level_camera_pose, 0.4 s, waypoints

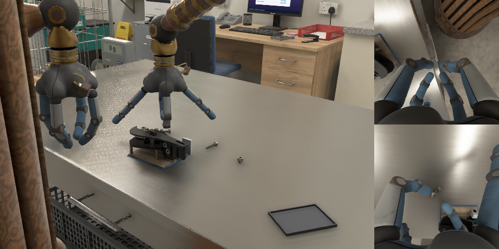R -63 453 1131, 0 100 -1, 14 -1 -99, 44, tips 0 -32 163, 146 0 157, 0 32 163, -146 0 157. L -265 380 858, 0 100 0, -18 0 -98, 29, tips 0 24 179, 24 0 179, 0 -24 179, -23 1 179. Base. Camera 488, 0 37 93, 100 -1 0
R484613533500600499514499401044t500500500i500500500m500500500r500500500 L434595464500600500482500402029t500500500i500500500m500500500r500500500 B500500500

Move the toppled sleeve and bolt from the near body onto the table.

R485619533501600500516500401027t500511500m500490500 L434595464500600500482500402028
